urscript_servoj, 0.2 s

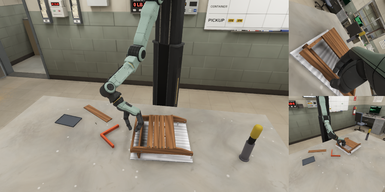R joints -13 33 46 45 -83 -126, 609 272 82, 21 24 -95, -58 81 7, 19, tips 20 37 149, 27 75 150, 5 75 150, -16 76 145. Torso joints 764. Base. Camera 1147 823 768, -64 -56 -53, -65 76 -1
servoj([-0.2253, 0.5788, 0.7978, 0.7813, -1.4538, -2.1907])
rq_move(212)
set_thumb([0.020, 0.037, 0.149])
set_index([0.027, 0.075, 0.150])
set_middle([0.005, 0.075, 0.150])
set_ring([-0.016, 0.076, 0.145])
set_torso([0.764])
set_base([0.000, 0.000, 0.0000])

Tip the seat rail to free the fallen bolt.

servoj([-0.2263, 0.5831, 0.7804, 0.7822, -1.4431, -2.1998])
set_middle([0.005, 0.076, 0.150])
set_ring([-0.016, 0.077, 0.145])
set_base([0.000, 0.000, 0.0002])
